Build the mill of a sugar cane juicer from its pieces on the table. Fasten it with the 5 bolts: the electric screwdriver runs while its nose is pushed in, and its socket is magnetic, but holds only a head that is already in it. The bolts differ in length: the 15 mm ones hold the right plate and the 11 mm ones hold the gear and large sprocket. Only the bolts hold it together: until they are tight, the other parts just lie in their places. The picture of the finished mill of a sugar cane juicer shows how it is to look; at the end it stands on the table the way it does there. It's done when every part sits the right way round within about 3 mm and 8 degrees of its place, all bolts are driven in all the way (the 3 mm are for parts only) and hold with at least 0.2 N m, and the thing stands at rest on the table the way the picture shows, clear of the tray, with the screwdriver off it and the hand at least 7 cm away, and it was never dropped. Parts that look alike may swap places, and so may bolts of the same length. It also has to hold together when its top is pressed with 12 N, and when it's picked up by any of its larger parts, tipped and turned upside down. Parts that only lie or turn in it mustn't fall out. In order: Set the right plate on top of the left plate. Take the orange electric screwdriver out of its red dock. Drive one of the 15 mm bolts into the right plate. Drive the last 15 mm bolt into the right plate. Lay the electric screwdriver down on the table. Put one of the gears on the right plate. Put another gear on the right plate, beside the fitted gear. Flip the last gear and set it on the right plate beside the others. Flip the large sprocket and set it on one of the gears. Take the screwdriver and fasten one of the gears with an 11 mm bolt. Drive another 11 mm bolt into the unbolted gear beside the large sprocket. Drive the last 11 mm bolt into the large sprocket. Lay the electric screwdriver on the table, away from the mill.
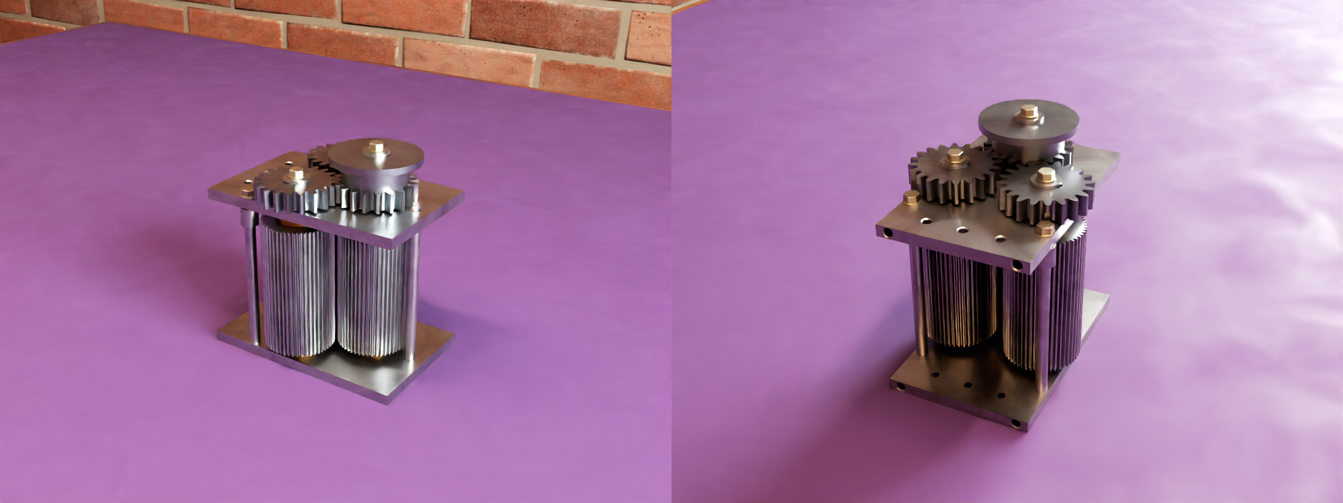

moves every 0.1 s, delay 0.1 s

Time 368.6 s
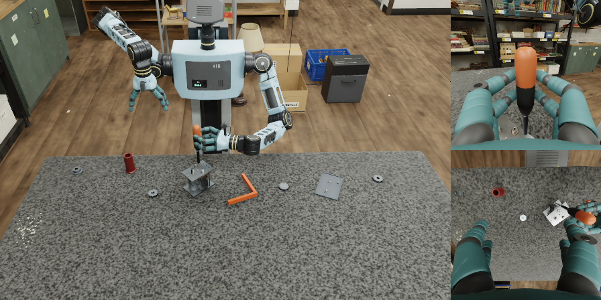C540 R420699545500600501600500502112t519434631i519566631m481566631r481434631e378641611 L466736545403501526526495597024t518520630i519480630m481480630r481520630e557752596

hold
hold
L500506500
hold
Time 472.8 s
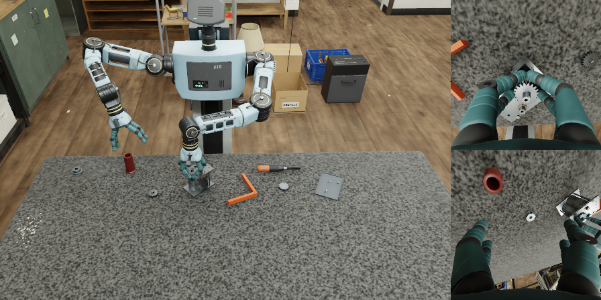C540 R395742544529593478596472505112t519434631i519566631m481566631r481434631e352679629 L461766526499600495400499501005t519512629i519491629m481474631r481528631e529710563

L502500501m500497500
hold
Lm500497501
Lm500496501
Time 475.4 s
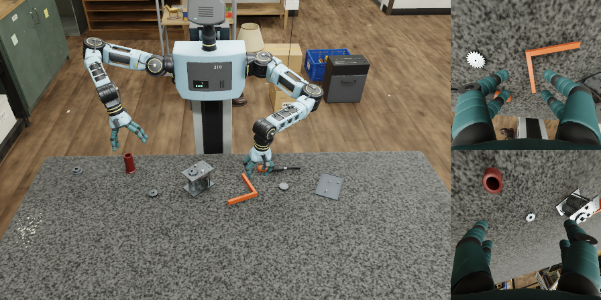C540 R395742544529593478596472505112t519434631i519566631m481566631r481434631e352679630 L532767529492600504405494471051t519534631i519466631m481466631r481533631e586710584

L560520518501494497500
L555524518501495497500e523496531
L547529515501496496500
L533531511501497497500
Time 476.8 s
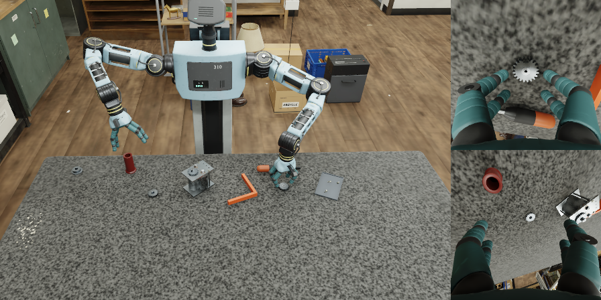C540 R395742544528593478596472505112t519434631i519566631m481566631r481434631e352679629 L555787537497600505407499463052t519534631i519466631m481466631r481533631e595712597

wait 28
L500500501
L500502501
L500504501
L500506502
L501507502499500500500
L501507502
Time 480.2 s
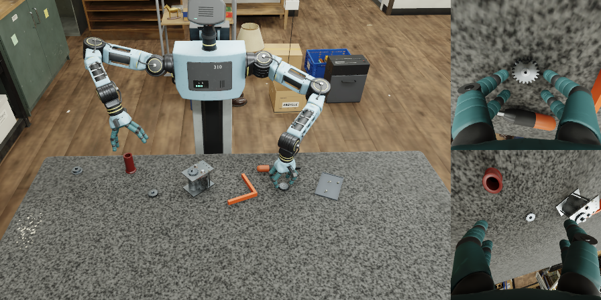C540 R395742544528593478596472505112t519434631i519566631m481566631r481434631e352679629 L555788537497600505407499464052t519534631i519466631m481466631r481533631e594713597

L501506501
L500504501
hold
hold
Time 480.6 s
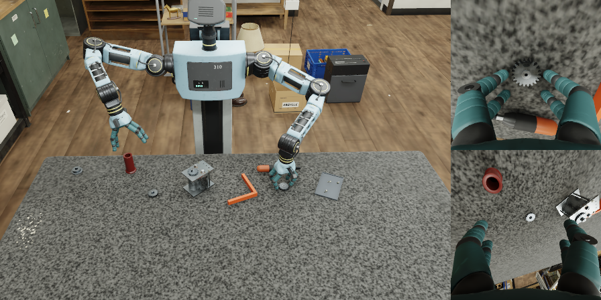C540 R395742544528593478596472505112t519434631i519566631m481566631r481434631e352679629 L555790537497600504407499464052t519534631i519466631m481466631r481533631e594713597

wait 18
L501500500
Lt500499500i500501500m500501500r500499500
Lt500495500i500505500m500505500r500495500
L500501501
Lt500495500m500505500r500495500
Lt500495500i500505500m500505500r500495500
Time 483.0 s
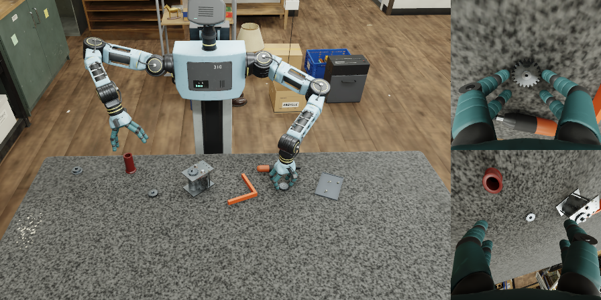C540 R395742544528593478596472505112t519434631i519566631m481566631r481434631e352679629 L556790537497600504407499463046t519530631i519468631m481469631r481530631e594713597

Lm500505500r500495500
Lt500501500r500495500
Li500500501m500504500r500495500
Lm500504500r500495500
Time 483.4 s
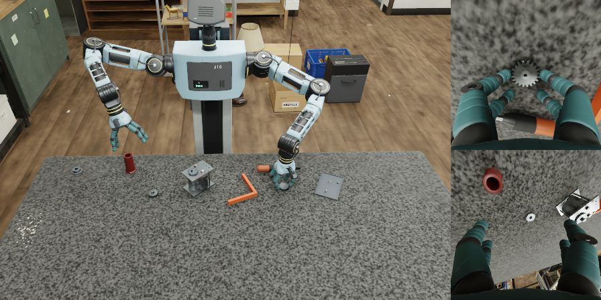C540 R395742544528593478596472505112t519434631i519566631m481566631r481434631e352679629 L555790537497600504407499464042t519528631i519470631m481474631r481525631e594713597

Li500499500m500504500r500495500
Lm500504500r500496500
Lm500504500r500496500
Lm500504500r500496500
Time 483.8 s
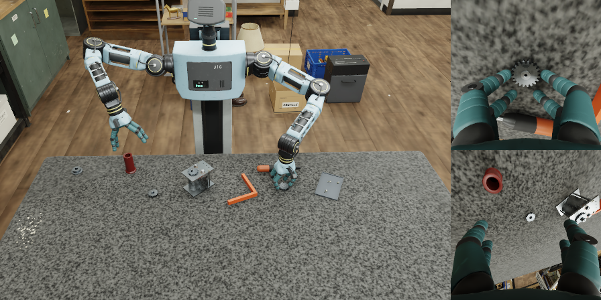C540 R395742544528593478596472505112t519434631i519566631m481566631r481434631e352679629 L555790537497600504407499463043t519530631i519470631m481478631r481520631e594713597

Lm500504500r500496500
Lm500504500r500496500
Lm500504500r500496500
Lm500499500r500496500
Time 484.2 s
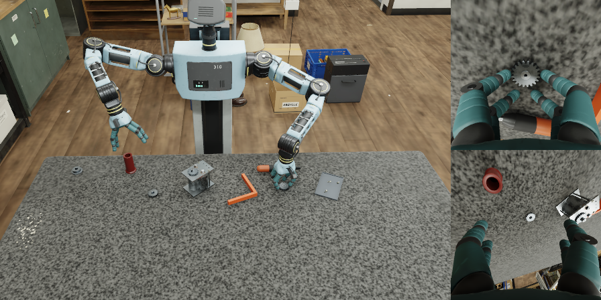C540 R395742544528593478596472505112t519434631i519566631m481566631r481434631e352679629 L555790537497600504407499464043t519530631i519470631m481483631r481515631e594713597

Lr500496500
Lr500496500
Lr500496500
Lt500499500i500501500m500501500r500499500
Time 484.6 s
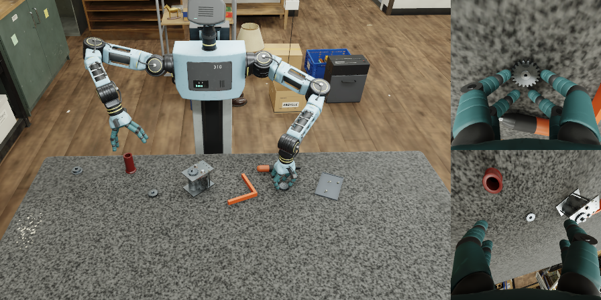C540 R395742544528593478596472505112t519434631i519566631m481566631r481434631e352679629 L555790537497600504407499463043t519530631i519470631m481482631r481511631e594713597

Lt500489497i500517496m500516494r500486493
Lt500479494i500531490m500529486r500475484
Lt500475491i500538484m500533480r500469478
Lm500526483r500475482
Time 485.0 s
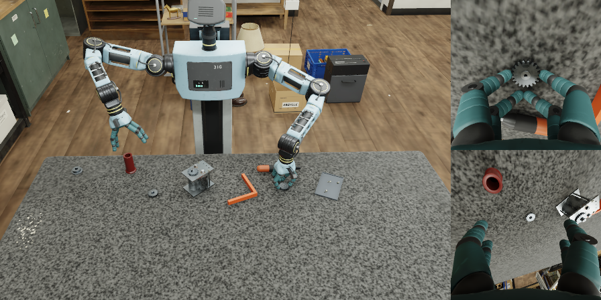C540 R395742544528593478596472505112t519434631i519566631m481566631r481434631e352679629 L556790537497600504407499463038t519526630i519472630m481491628r481502627e594713597

Lt500476492i500539483m500527483r500474482
Li500538483
hold
hold
hold
hold
hold
hold
hold
hold
hold
hold
hold
hold
hold
hold
hold
hold
hold
hold
hold
hold
hold
hold
Li500539482
hold
hold
hold
hold
Lt500477492
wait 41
L500500501
L500497501
L500494501
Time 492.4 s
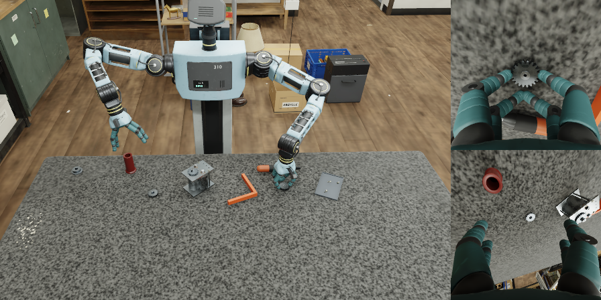C540 R395742544528593478596472505112t519434631i519566631m481566631r481434631e352679629 L556790537497600504407499463037t519525630i519473630m481492628r481501627e594713597

L500487502
L500480502
L498471502500501500500
L495464503500502500500
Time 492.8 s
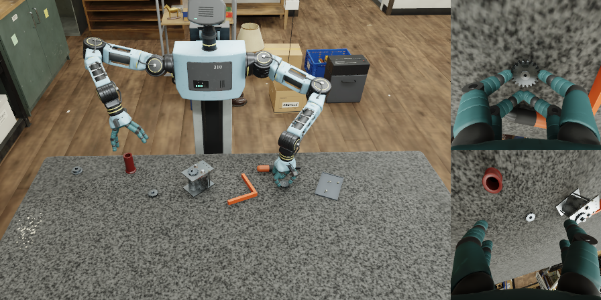C540 R395742544528593478596472505112t519434631i519566631m481566631r481434631e352679630 L555786537497600504407499464037t519525630i519473630m481492628r481501627e595712597

L488456507500505500500
L482451511500509499500
L477447517501512499500e502484498
L476446519501514499500
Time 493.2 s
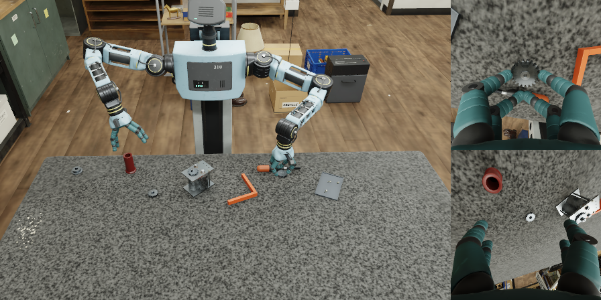C540 R395742544528593478596472505112t519434631i519566631m481566631r481434631e352679629 L551771539498600504405499470037t519525630i519473630m481492628r481501627e596709598

L475449519501513500500
L477454517501511500500
L480462513501508500500
L485470510501506500500
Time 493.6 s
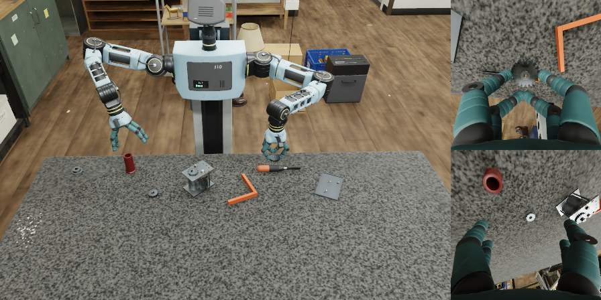C540 R395742544528593478596472505112t519434631i519566631m481566631r481434631e352679629 L543755545499600504401500484036t519525630i519473630m481492628r481501627e597704597

L489478506
L492485505
hold
L498496502
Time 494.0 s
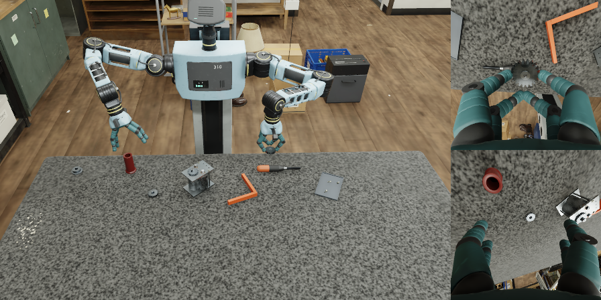C540 R395742544528593478596472505112t519434631i519566631m481566631r481434631e352679629 L540747547499600505401500488036t519525630i519473630m481492628r481501627e595702595

hold
hold
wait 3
B500497500
B500490500
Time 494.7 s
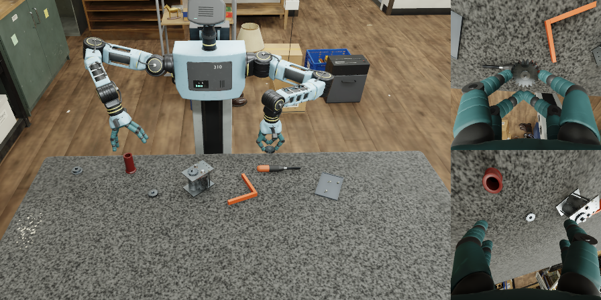C540 R395742544528593478596472505112t519434631i519566631m481566631r481434631e352679629 L539747547499600505401500488036t519525630i519473630m481492628r481501627e595702595

B500479500
Li500539481 B500468500
B500457500
B500448499
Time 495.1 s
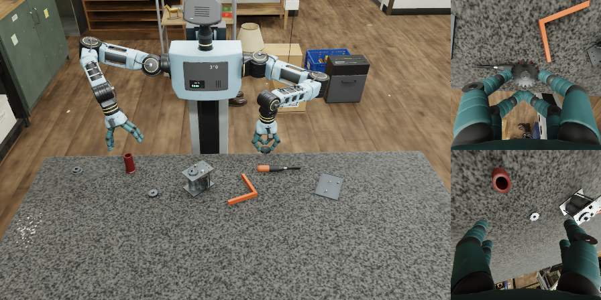C540 R388742544528594478596473505112t519434631i519566631m481566631r481434631e344679629 L533747547499600505401499488036t519525630i519473630m481492628r481501627e588702594

B500442499
B500437500
B500435500
B500434500
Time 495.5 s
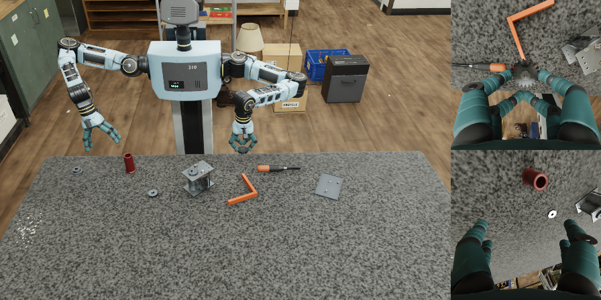C540 R361742543528593478596472505112t519434631i519566631m481566631r481434631e314679629 L505747547499600505401500488036t519525630i519473630m481492628r481501627e557702594

B500437499
B500440499
B500446499
B500454500
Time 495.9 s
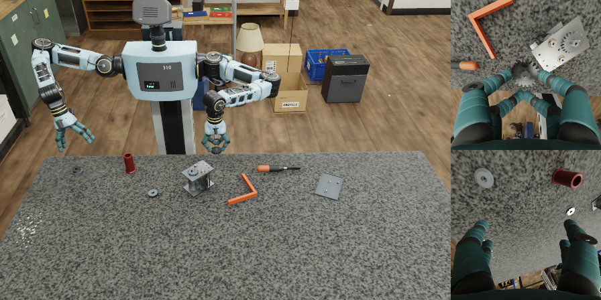C540 R337742543529593478596472505112t519434631i519566631m481566631r481434631e295679629 L481747546499600505401500488036t519525630i519473630m481492628r481501627e538702593

Lt500478492 B500464500
B500475500
B500486500
hold
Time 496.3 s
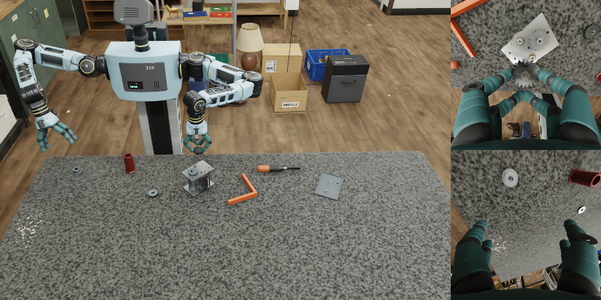C540 R321742543529593478596472505112t519434631i519566631m481566631r481434631e279679629 L465747546499600505401500488036t519525630i519473630m481492628r481501627e522702593

hold
hold
hold
hold
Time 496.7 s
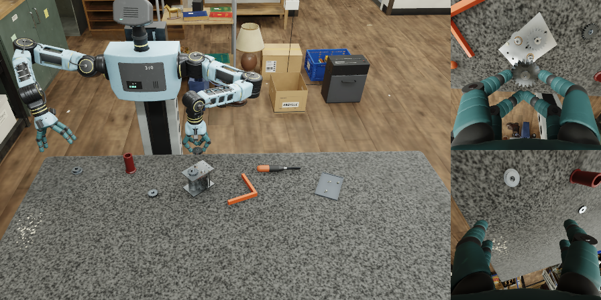C540 R321742543528593478596472505112t519434631i519566631m481566631r481434631e278679629 L465747546499600505401500488036t519525630i519473630m481492628r481501627e521702593

hold
hold
hold
hold
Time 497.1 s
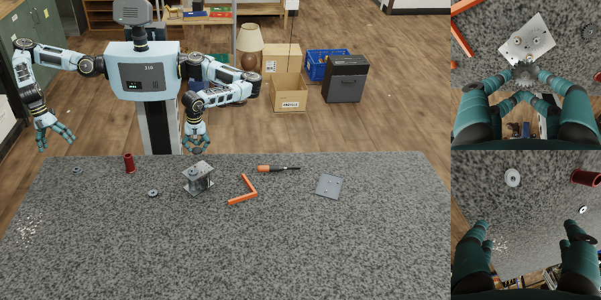C540 R320742543528593478596472505112t519434631i519566631m481566631r481434631e278679629 L465747546499600505401500488036t519525630i519473630m481492628r481501627e521702593

hold
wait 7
Lt500478493
hold
hold
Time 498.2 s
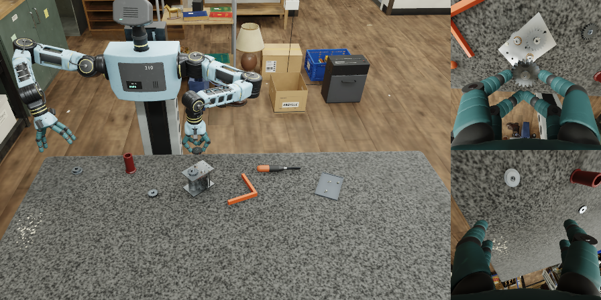C540 R320742543528593478596472505112t519434631i519566631m481566631r481434631e278679629 L465747546499600505401500488037t519526630i519473630m481492628r481501627e521702593

Lt500477492
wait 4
Li501538481
Li501538481
Li501538481
Li501538481
Li501538481
Li501538481
Li501538481
Li501538481
Li501538481
Li501538481
Li501538481
Li501538481
Li501538481
Li501538481
Li501538481
Li501538481
Li501538481
Li501538481
Li501538481
Li501538481
Li501538481
Li501538481
Li501538481
Li501538481
Li501538481
Li501538481
Li501538481
Li501538481
Li501538481
Li501538481
Li501538481
Li501538481
Li501538481
Li501538481
Li501538481
Li501538481
Li501538481
Li501538481
Li501538481
Li501538481
L500501501i501538481
L499504501i501538481
L498509501i501538481
L495516502i501538481
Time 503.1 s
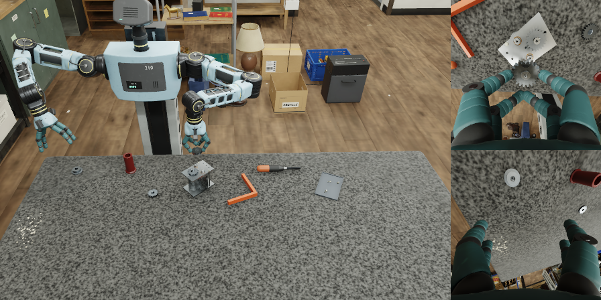C540 R320742543528593478596472505112t519434631i519566631m481566631r481434631e278679629 L465748546499600505401500488036t519526630i519473630m481492628r481501627e521702593

L494522503i501538481
L494525502i501538481
L496525502i501538481
L498520501i501538481
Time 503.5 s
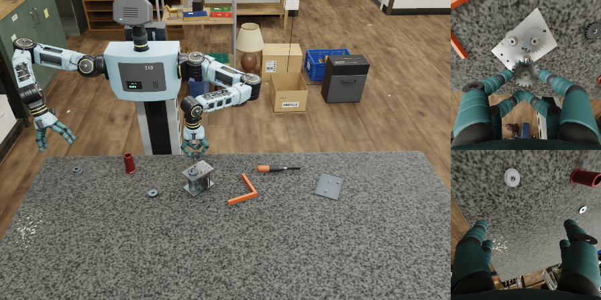C540 R320742543528593478596472505112t519434631i519566631m481566631r481434631e278679629 L463754546499600505401500488036t519526630i519473630m481492628r481501627e520704592

L500515501i501538481
L500511501i501538481
L501508501i502538481
Li502538481
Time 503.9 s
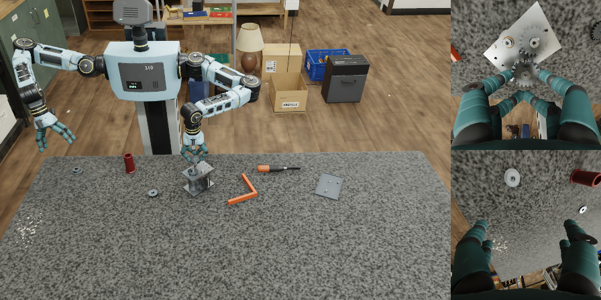C540 R320742543528593478596472505112t519434631i519566631m481566631r481434631e278679629 L462761546499600505401500488036t519526630i519473630m481492628r481501627e520707593

Li502538481
Li502538481
Li502538481
Li502538481
Li502538481
Li502538481
Li502538481
Li502538481
Li502538481
Li502538481
Li502538481
Li502538481
Li502538481
Li502538481
Li502538481
Li502538481
Li502538481
Li502538481
Li502538481
Li502538481
Li502538481
Li502538481
Li502538481
Li502538481
Li502538481
Li502538481
Li502538481
Li502538481
Li502538480
Li502538480
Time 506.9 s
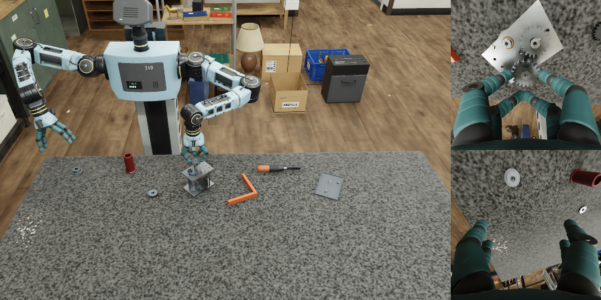C540 R320742543528593478596472505112t519434631i519566631m481566631r481434631e278679629 L462761546499600505401500488036t519526630i519474630m481492628r481501627e520707593

Li502538481
Li502538481
Li502538481
Li502538481
Li502538481
Li502538481
Li502538481
Li502538481
Li502538481
Li502538481
Li502538481
Li502538481
Li502538481
Li502538481
Li502538481
L500500501i502538481
L501502501i502538481
L501504501i502538481
L501504501i502538481
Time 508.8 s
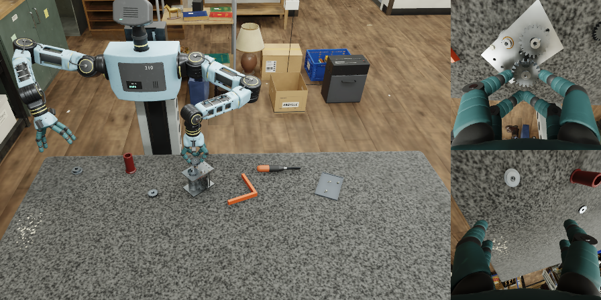C540 R320742543528593478596472505112t519434631i519566631m481566631r481434631e278679629 L462762546499600505401500488036t519526630i519474630m481492628r481501627e520707593

L501504500i502538481
Li502538481
Li502538481
Li503538481
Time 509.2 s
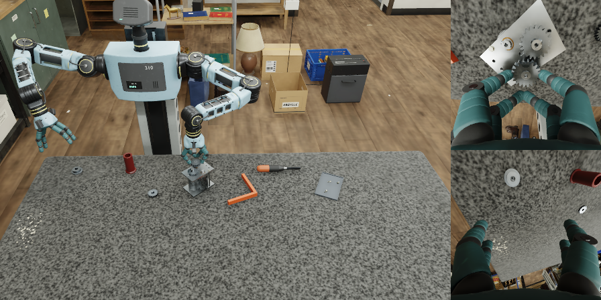C540 R320742543528593478596472505112t519434631i519566631m481566631r481434631e278679629 L463763546499600505401500488036t519526630i519474630m481492628r481501627e520707593

Li503538481
Li503538481
Li503538481
Li503538481
Li503538481
Li503538481
Li503538481
Li503538481
Li503538481
Li503538481
Li503538481
Li503538481
Li503538481
Li503538481
Li503538481
Li503538481
Li503538481
Li503538481
Li503538481
Li503538481
Li503538481
Li503538481
Li503538481
Li503538481
Li503538481
Li503538481
Li503538481
Li503538481
Li503538481
Li503538481
Li503538481
Li503538481
Li503538481
Li503538481
Li503538481
Li503538481
Li503538481
Li503538481
Li503538481
Li503538481
Li503538481
Li503538481
Li503538481
Li503538481
Li503538481
L500499501502500499500i503538481
L500499500504500499500i503538481
L500499500506500498500i503538481
L500500499506500498500i503538481
L500500499505500498500i503538481
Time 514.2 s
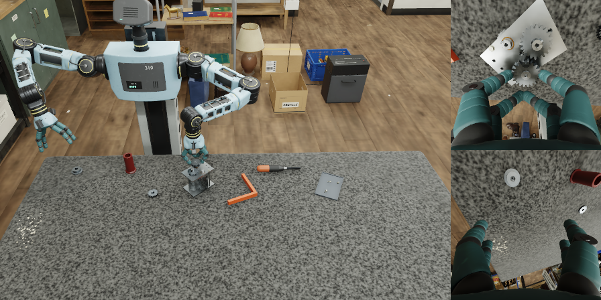C540 R320742543528593478596472505112t519434631i519566631m481566631r481434631e278679629 L463763546500600509401501488036t519526630i519474630m481492628r481501627e519708591

Li503538481
L500500500500500500500i503538481
L500500499i504538481
L500501499497500501500i504538481
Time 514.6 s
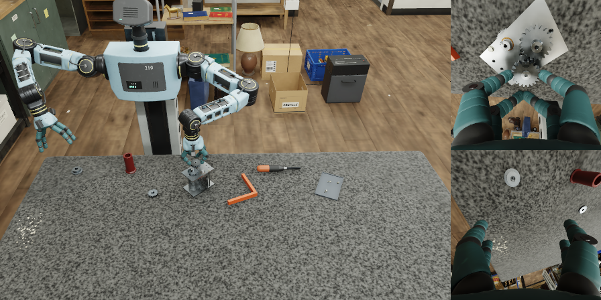C540 R320742543528593478596472505112t519434631i519566631m481566631r481434631e278679629 L463763546502599513401503488036t519526630i519474630m481492628r481501627e517708589

L500502500496500501500i504538481
L500502501495500501500i504538481
L500502501495500502500i504538481
L501503501496500501500i504538481
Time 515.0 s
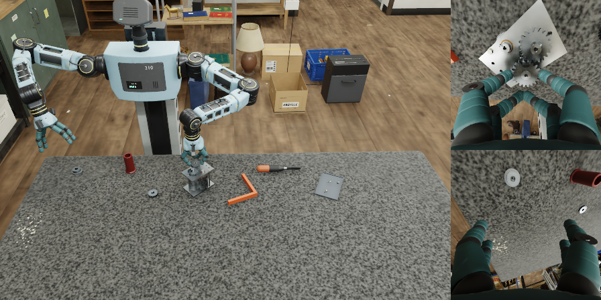C540 R320742543528593478596472505112t519434631i519566631m481566631r481434631e278679629 L462764545501600510401502488036t519526630i519474630m481492628r481501627e518708590

L501504502i504538481
L500505502i504538481
L500504502i504538481
L500503501i504538481
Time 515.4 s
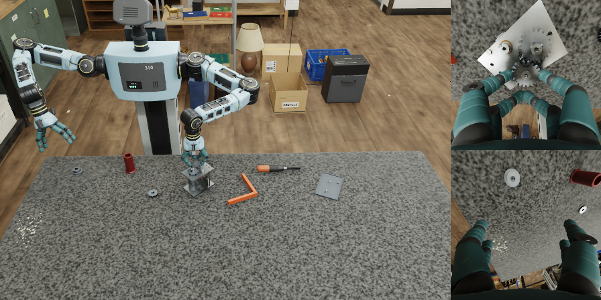C540 R320742543528593478596472505112t519434631i519566631m481566631r481434631e278679629 L462766545500600506401501488036t519526630i519474630m481492628r481501627e519709592

L501502501499500501500i504538481
L501502501i504538481
Li504538481
Li504538481
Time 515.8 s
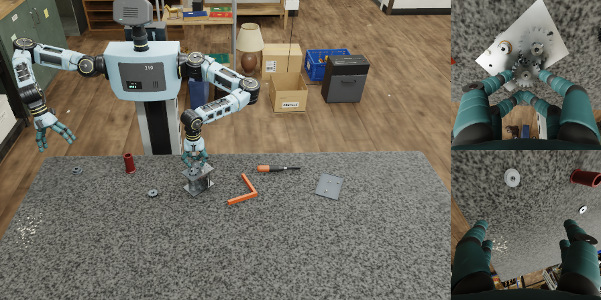C540 R320742543528593478596472505112t519434631i519566631m481566631r481434631e278679629 L462767545499600505401500488036t519526630i519474630m481492628r481501627e519709592

Li504538481
Li504538481
Li504538481
Li504538481
Li504538481
Li504538481
Li504538481
Li504538481
Li504538481
Li504538481
Li504538481
Li504538481
Li504538481
Li504538481
Li504538481
Li504538481
Li504538481
Li504538481
Li504538481
Li504538481
Lt499476492i504538481
Li504538481
Li504538481
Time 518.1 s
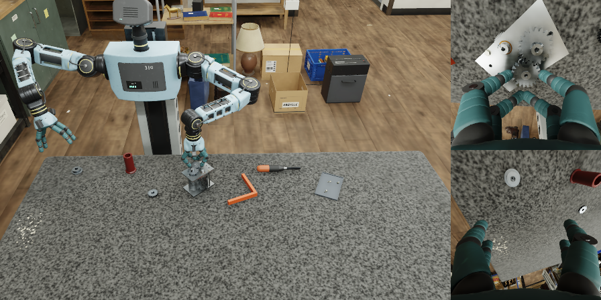C540 R320742543528593478596472505112t519434631i519566631m481566631r481434631e278679629 L462767545499600505401500488036t518526630i519474630m481492628r481501627e519709592

Li504538481
Li504538481
Li504538481
Li504538481
Li504538481
Li504538481
Li504538481
Li504538481
Li504538481
Li504538481
Li503538481
Li503538481
Li503538481
Li503538481
Li503538481
Li503538481
Li503538481
Li503538481
Li503538481
Li503538481
Li503538481
Li503538481
Li503538481
Li503538481
Li502538481
Li502538481
Li502538481
Li502538481
Li502538481
Li502538481
Li502538481
Li502538481
Li502538481
Li502538481
Li502538481
Li502538481
Li502538481
Li502538481
Li501538481
Li501538481
Li501538481
Li501538481
Li501538481
Li501538481
Li501538481
Li501538481
Li501538481
Li501538481
Li501538481
Li501538481
Li501538481
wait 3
Lt501476492
hold
hold
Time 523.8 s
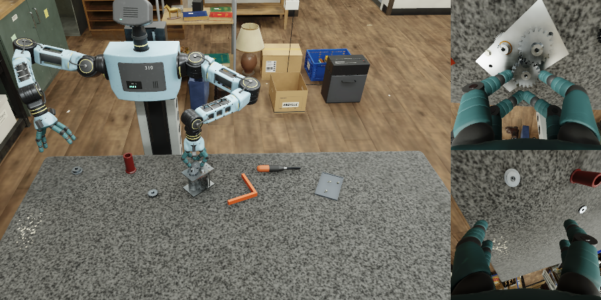C540 R320742543528593478596472505112t519434631i519566631m481566631r481434631e278679629 L462767545499600505401500488036t518526630i519474630m481492628r481501627e519709592

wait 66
Li501538481
Li501538481
Li501538481
Li501538481
Li501538481
Li501538481
Li501538481
Li501538481
Rt500501500i500499500m500499500r500501500 Lt500477492i501536483m500526483r500476482
R502499500500500499500t500503501i500496502m500496502r500504502 Lt500489497i500519494m500514493r500488492
R504499500499500498500t500508503i500487504m500487504r500513504 Lt500501500i500499500m500499500r500501500
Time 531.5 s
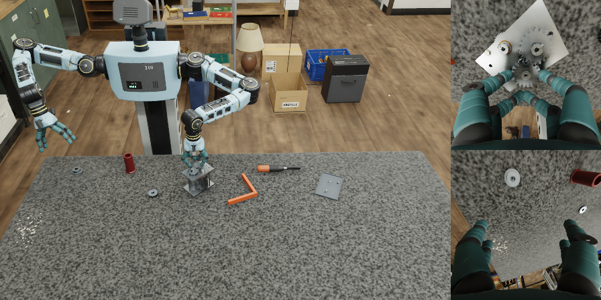C540 R320742543528593478596472505112t519435631i519565631m481565631r481435631e278679629 L462767545499600505401500488036t519526630i519474630m481492628r481501627e519709592

R508497498498499496500t500515504i500476505m500476505r500524505 Lt500502500i500498500m500498500r500502500
R513496496498499493500t500524504i500462503m500462503r500538503 Li500499500
R519493494497499489500t500519502i500470501m500470501r500530501 L500498501t500501500i500499500m500499500r500501500
R524491492496499485500t500519499i500471496m500471496r500529496 L500494501
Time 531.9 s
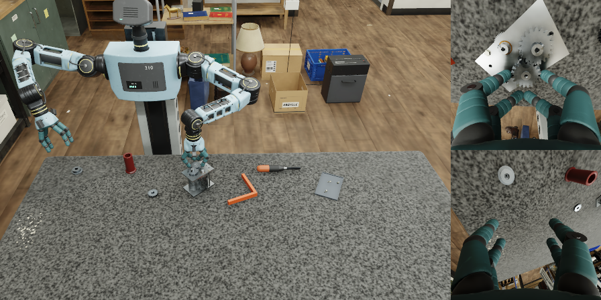C540 R324741541535591477594465506059t519457636i519533637m481533637r481467637e277681628 L463767545499600505401500488042t519529630i519471630m481489629r481504628e519709592

R529488491495499482500t500510497i500486495m500486495r500514495 L501487501t500513500i500487500m500479502r500523502
R531484489494499479500t500497496i500514496m500514496r500486496 L501478502t500510501i500489501m500481502r500525503
R532480488494500478500t500486496i500527497m500527497r500473497 L505471498499500501500t500511501i500488501m500478502r500528503
R531478487494501477500t500483498i500528499m500528499r500472499 L511466493498500502500t500498500i500500501m500491500r500514501
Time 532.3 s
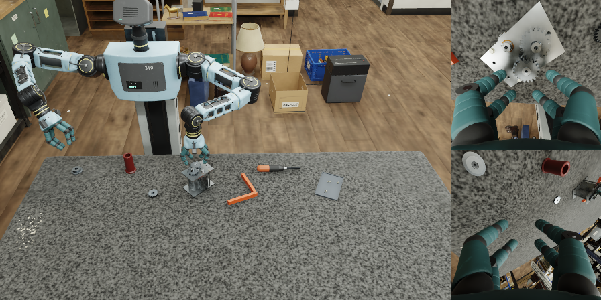C540 R335736538555579472583446510057t519460632i519533633m481533633r481467633e276684627 L463761545499600505401499488063t519540631i519461631m481471631r481526631e520707593

R529477487495502476500t500503499i500504499m500504499r500496499 L520465487496500504500t500499500i500501500m500491500r500512500
R527476486495503476500t500499500i500505499m500505499r500495499 L528466484495500505500t500498500
R526475486495504476500t500495500i500507499m500507499r500493499 L531470485494499506500
R525474484495505477500t500494499i500505499m500505499r500495499 L528475487494499505500
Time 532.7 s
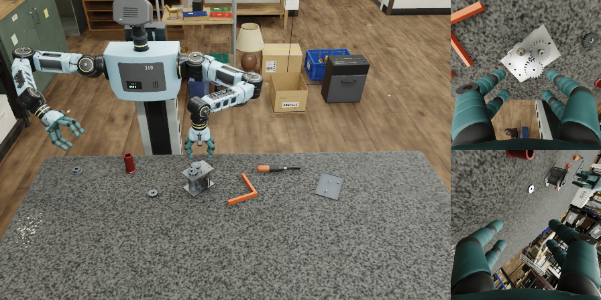C540 R345728533573560466566426511075t519454632i519545631m481545631r481455631e276688625 L471749540494600500401494488061t519538631i519462631m481463631r481537631e523703597

R522473483495506477500t500496500i500505500m500505500r500495500 L521482492495500504500
R519473483496507477500t500500499i500501500m500501500r500499500 L514488495
R515474483497508477500t500501500i500500499m500500499 L508493497498500501500
R513476483498508478500i500499500m500499500r500501500 L504496499
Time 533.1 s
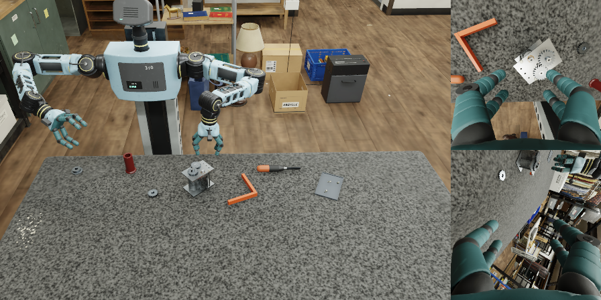C540 R351720527582540460548413511082t519451631i519549631m481549631r481451631e276691623 L476745538490599495401489488061t519538631i519462631m481463631r481537631e525701601

R510478482499509478500t500504500i500495500m500495500r500505500
R508480481499510479500t500510500i500486500m500486500r500515500
R506483480500511479500t500517499i500475498m500475498r500526498
R504485478502512479500t500524497i500465494m500465494r500535494
